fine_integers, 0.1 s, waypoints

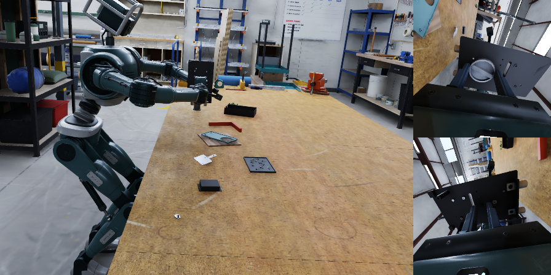R 441 -31 229, 0 100 1, 1 1 -100, 22. L 440 13 198, 0 -100 0, 1 0 100, 55. Base. Camera 429 -1716 511, 3 95 -30, 100 -1 6
44075,-3150,22851,-15623,-20,-63,2151,43988,1317,19818,15719,16,-66,5523,0,0,0

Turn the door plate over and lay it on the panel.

44013,-2504,22949,-15669,-24,51,2151,43950,1315,19996,15737,-8,-72,4524,-8,57,5
